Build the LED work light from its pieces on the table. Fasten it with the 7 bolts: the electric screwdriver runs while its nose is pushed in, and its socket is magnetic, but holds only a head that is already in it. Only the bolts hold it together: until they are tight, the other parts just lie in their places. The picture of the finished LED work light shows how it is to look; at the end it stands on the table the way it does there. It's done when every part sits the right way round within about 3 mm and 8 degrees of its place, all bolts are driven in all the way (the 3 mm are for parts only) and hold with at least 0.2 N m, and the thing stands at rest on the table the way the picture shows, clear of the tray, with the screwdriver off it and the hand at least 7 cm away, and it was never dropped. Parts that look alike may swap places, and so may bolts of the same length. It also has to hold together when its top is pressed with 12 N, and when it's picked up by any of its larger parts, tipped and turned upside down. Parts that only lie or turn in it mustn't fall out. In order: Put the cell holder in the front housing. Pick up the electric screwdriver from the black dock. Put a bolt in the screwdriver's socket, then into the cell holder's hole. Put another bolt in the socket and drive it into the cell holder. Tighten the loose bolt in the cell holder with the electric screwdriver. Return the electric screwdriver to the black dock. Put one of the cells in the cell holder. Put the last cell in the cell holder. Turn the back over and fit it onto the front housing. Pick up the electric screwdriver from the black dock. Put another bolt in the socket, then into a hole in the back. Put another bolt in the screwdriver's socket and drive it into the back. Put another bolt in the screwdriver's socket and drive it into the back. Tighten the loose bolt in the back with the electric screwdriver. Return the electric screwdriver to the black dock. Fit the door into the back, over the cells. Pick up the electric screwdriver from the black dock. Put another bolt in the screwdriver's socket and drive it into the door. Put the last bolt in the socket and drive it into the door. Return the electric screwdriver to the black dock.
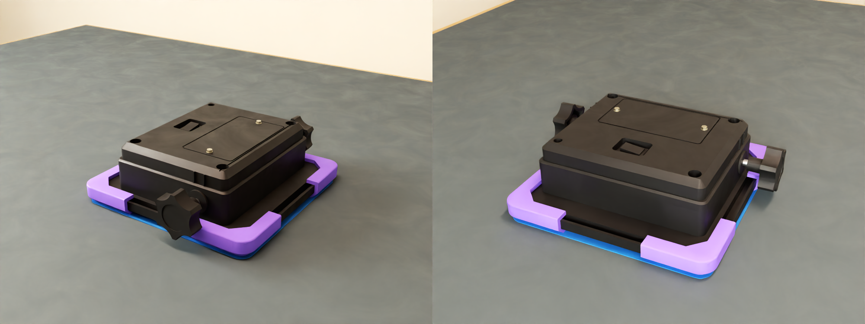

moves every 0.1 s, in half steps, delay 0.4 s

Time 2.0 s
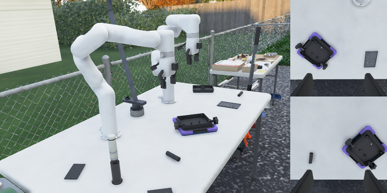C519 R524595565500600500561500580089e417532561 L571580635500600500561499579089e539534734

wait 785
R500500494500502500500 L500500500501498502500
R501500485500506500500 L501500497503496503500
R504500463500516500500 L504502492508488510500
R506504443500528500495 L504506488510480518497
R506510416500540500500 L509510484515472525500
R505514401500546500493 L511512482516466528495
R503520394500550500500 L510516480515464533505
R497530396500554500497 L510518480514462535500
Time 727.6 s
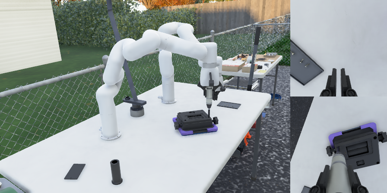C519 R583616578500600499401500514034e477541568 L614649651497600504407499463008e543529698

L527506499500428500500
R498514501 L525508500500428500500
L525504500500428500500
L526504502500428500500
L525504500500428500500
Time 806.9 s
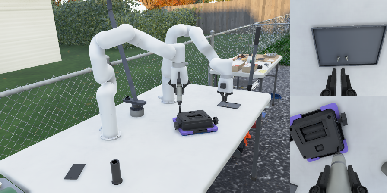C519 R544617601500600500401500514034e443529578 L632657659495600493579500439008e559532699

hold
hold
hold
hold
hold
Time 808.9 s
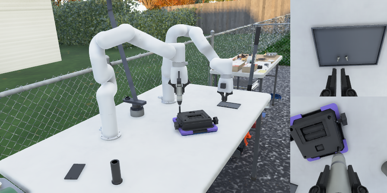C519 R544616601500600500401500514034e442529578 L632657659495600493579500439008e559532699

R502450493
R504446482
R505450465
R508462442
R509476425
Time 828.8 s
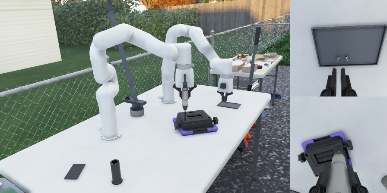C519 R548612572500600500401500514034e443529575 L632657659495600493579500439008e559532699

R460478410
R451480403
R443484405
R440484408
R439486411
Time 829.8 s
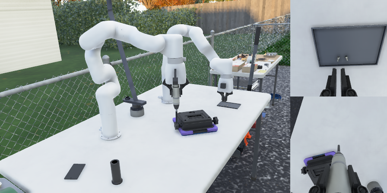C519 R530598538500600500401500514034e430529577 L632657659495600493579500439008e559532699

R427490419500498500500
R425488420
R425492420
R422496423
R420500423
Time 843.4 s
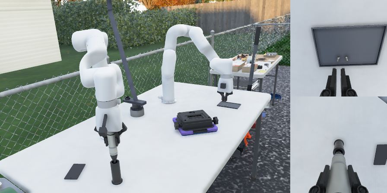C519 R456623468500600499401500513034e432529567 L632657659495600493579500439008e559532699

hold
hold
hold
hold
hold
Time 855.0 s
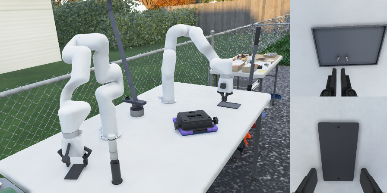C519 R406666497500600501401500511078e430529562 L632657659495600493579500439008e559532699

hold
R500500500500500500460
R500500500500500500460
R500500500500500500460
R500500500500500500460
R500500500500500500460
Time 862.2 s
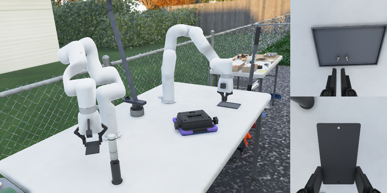C519 R429638503499600499402499481061e406539599 L632657659495600493579500439008e559532699

R601456544503468497500
R601462549504468499500
R606464551504466499500
R602472553504468499500
R602476554503468497500
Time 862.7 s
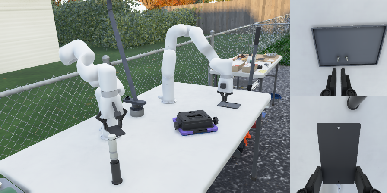C519 R454625513499600499411498455061e398546603 L632657659495600493579500439008e559532699

R605482556501468497500
R607488555502468499500
R606492558502468499500
R605494562502466499500
R599498562501468497500
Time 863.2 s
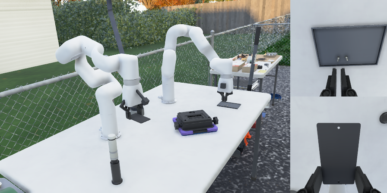C519 R479617526499600499426499432061e396543593 L632657659495600493579500439008e559532699

R600504566501468497500
R600510566501470497500
R598518566502468499500
R594526566502468499500
R592534566502468499500
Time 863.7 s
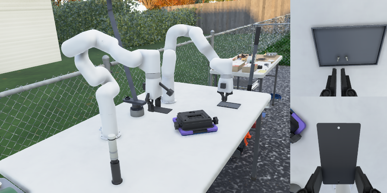C519 R508615542499600499450499413061e410533579 L632657659495600493579500439008e559532699

R591542565501470497500
R589548565501468497500
R585554566499468498500
R578558565499468498500
R569564561501470497500
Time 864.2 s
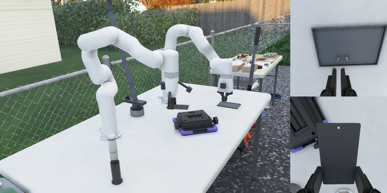C519 R529621557499600500473500404061e427529575 L632657659495600493579500439008e559532699

R561568558502470499500
R552564550501474497500
R541554541499480498500
R525538525499488498500
R512520517500492500500
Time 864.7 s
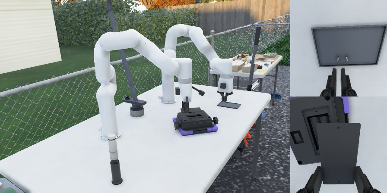C519 R549635573499600500500500400061e451530574 L632657659495600493579500439008e559532699

R506508504
R501504502502498499500
hold
hold
hold
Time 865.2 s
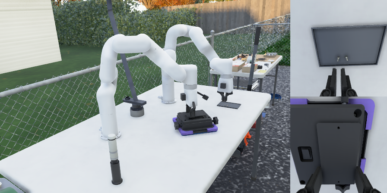C519 R557645581499600499514500401061e464534574 L632657659495600493579500439008e559532699

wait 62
R500500500501500502500
R500502500499502504500
R498502501500502506500
R498502501501500508500
R498502501501500508500
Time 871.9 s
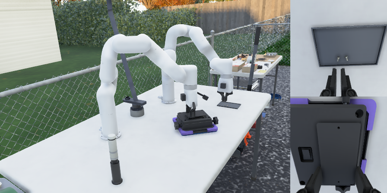C519 R557646581500600500514500401061e464534574 L632657659495600493579500439008e559532699

R498504501500500506500
R498506501501500504500
R502506499
R499508498
R499506498
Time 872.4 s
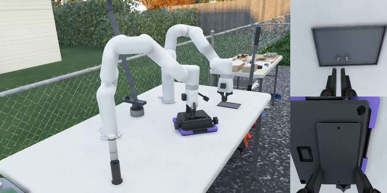C519 R556647581493600500513501401061e467535574 L632657659495600493579500439008e559532699

R501502497498500501500
R501502497
R502502499497500499500
R500502500497500497500
R501502502497502497500
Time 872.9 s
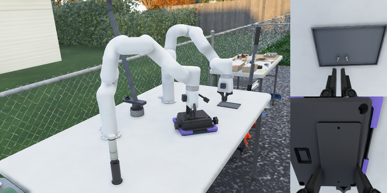C519 R556648581492600501514502401061e468536574 L632657659495600493579500439008e559532699

R503502501499502496500
R503502501
hold
hold
hold
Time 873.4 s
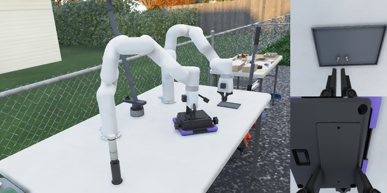C519 R557648581494600498513499401061e468536574 L632657659495600493579500439008e559532699

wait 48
R502500499
hold
R502498499
hold
hold
R502500499
hold
hold
R502500499
hold
hold
hold
hold
hold
hold
hold
hold
hold
hold
hold
hold
hold
hold
hold
hold
hold
hold
hold
hold
hold
hold
hold
hold
hold
hold
hold
hold
hold
hold
hold
hold
hold
hold
hold
hold
hold
hold
hold
hold
hold
hold
hold
hold
hold
R502500499500500500514
R502500499500500500511
hold
hold
hold
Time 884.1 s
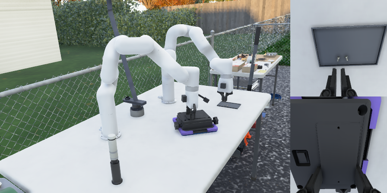C519 R557649581494600499513499401061e468536574 L632657659495600493579500439008e559532699

R500500500
R500496500
R500490500
R500484500
R500486500
R500490500
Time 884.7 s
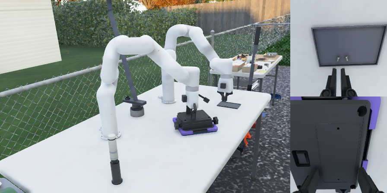C519 R557649581494600499513499401072e468536574 L632657659495600493579500439008e559532699

hold
hold
R500500500
hold
hold
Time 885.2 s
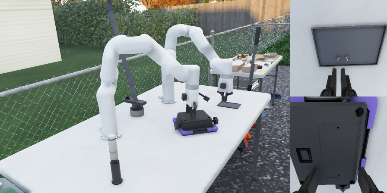C519 R557646581494600499513499401072e467535574 L632657659495600493579500439008e559532699

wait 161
R498498494
R494494487500502500503
R487486468499506498503
R479476450499508498503
R468468429500512500497
R458462419500514500493
R451460411500516500500
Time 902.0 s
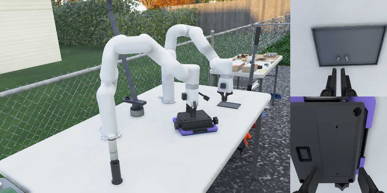C519 R557645580494600499513499401072e466535574 L632657659495600493579500439008e559532699

R449458411502516499500
R444458407502516499500
R439458406500516500500
R437458411500516500500
R438458415500516500497
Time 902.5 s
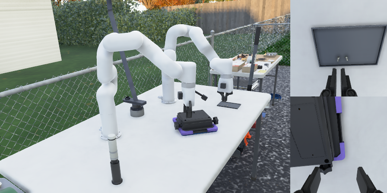C519 R548637563496600499502499400068e455531572 L632657659495600493579500439008e559532699

R436460416500516500500
R436462416500516500496
R434464416500516500500e458500499
R429462414500516500500
R427462415498516501500
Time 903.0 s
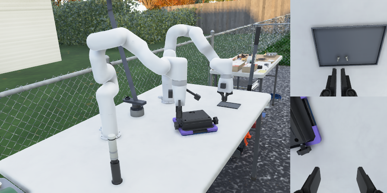C519 R533626539497600500488500401067e440529572 L632657659495600493579500439008e559532699

R427464419498516501500
R425468422500516500500
R422468416500518500497
R425472420500516500500
R423476420500516500500
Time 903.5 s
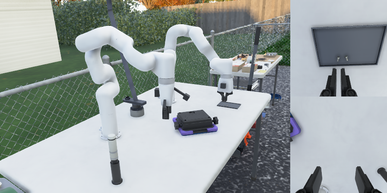C519 R515616517498600500474500404063e429529572 L632657659495600493579500439008e559532699

R417480422500516500500
R417482427500516500500
R410484427497516499500
R406488428498516501500
R405494435500516500500
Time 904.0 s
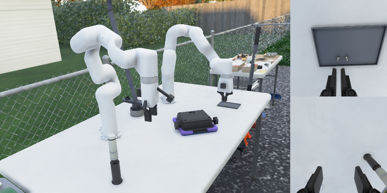C519 R495608496499600501460500409060e425529573 L632657659495600493579500439008e559532699

R409498442500516500500
R415504448497516499500
R434510459498512501500
R454512475500508500500
R472508484
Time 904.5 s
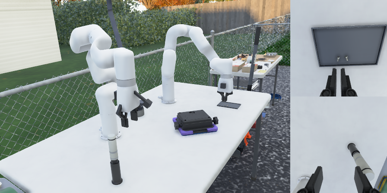C519 R473605478499600501447500415060e426529572 L632657659495600493579500439008e559532699

R489504491
hold
hold
hold
hold
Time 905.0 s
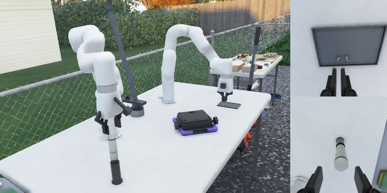C519 R457607469500600500440500420060e428529570 L632657659495600493579500439008e559532699

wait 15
R500502500
R498510501498500501500
R496520501
R496536501497500499500
R496548499
R496554499
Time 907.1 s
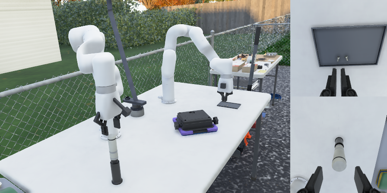C519 R457607468500600500440500420060e428529570 L632657659495600493579500439008e559532699

R499552498498500501500
R499550498
R500546500
R499534498
R500524500
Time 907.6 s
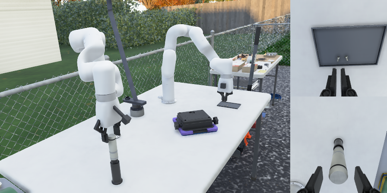C519 R456616468500600499440499420060e429529569 L632657659495600493579500439008e559532699

R500514500
hold
R500502500
hold
R500500500500500500460
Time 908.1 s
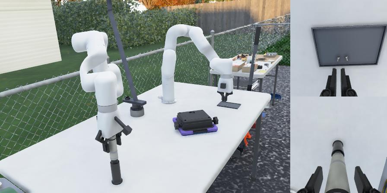C519 R456627468500600498440498420060e432529566 L632657659495600493579500439008e559532699

R500500500500500500460
R500500500500500500460
R500500500500500500460
R500500500500500500460
R500500500500500500461
hold
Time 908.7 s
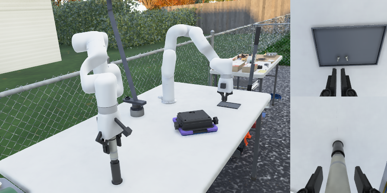C519 R456628468500600498440499420057e432529566 L632657659495600493579500439008e559532699

hold
hold
hold
hold
hold
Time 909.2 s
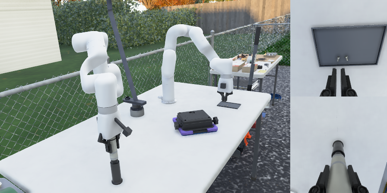C519 R456628468500600498440499420034e432529566 L632657659495600493579500439008e559532699

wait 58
R500494500 L503504503502504499500
R502486499 L504510507506508498503
R500468500 L508520512509514495500e518506504
R502448499 L513528515510520492500
R500426500 L511530513508516493500
R500416500 L506526506505510496500
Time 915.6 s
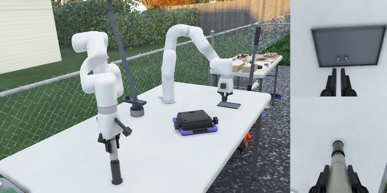C519 R456627468500600498439499420034e432529566 L633657660495600494578500437008e560533699

R501412497 L501520502
R501414497e484502508 L501516502
R502424499 L500508500
R498438501 L500506500
R502458499
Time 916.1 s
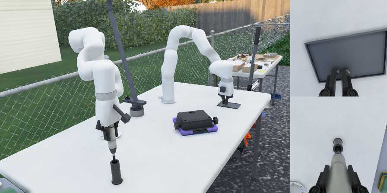C519 R456612468500600498439498420034e428529570 L635664662499600501570501429011e565535699

R499476498
R500490500
hold
hold
L500500500499500498489
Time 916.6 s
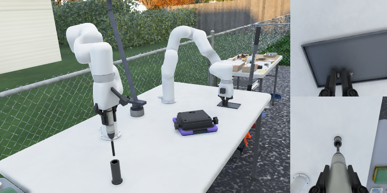C519 R456597468500600498439498420034e425529571 L635666662499600501570501429011e567535699

hold
L500500500500500500500
hold
hold
hold
